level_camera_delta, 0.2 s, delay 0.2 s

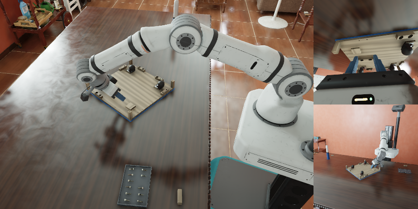R -165 702 809, 38 85 38, -70 0 71, 46. Base. Camera 776, 0 68 73, 100 0 0

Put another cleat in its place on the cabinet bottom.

R470513461510494490494 B500500500
